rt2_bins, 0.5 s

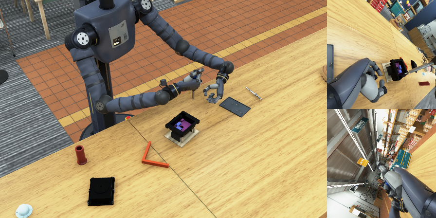R 596 45 357, -23 90 38, 97 23 4, 0, tips 69 93 80, 21 37 75, 5 29 65, -11 28 64, -28 40 74. L 597 129 112, -45 -86 -25, -85 32 41, 4, tips 17 -33 106, 18 -61 108, 6 -43 74, -10 -40 66, -21 -39 59. Base. Camera 1419 -1171 1415, -48 56 -67, 76 65 -1

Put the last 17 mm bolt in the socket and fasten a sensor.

0 110 76 93 84 103 100 255 128 128 128 129 127 127 128 128 128 128 128 128 128 128 128 120 101 112 193 102 119 245 128 128 128 128 128 128 128 128 128 128 128 128 128 128 128 128 128 128
